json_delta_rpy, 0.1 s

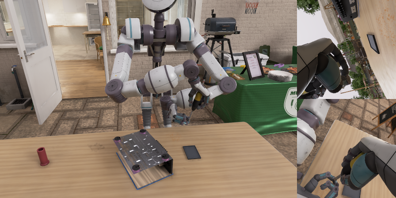R 468 151 253, -15 -24 -96, 12 96 -26, 23, tips 20 34 152, 34 76 154, 8 80 153. L 459 134 129, 57 81 -14, -82 55 -15, 0, tips 24 -50 133, 28 -65 135, 9 -55 84. Base. Camera 1485 -258 782, -90 11 -42, 13 99 -1

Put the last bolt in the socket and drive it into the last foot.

{"right": {"position": {"x": 0.4, "y": 0.2, "z": 0.2}, "rotation": {"roll": -1.0, "pitch": -1.5, "yaw": -7.9}, "grip": 0.07}}
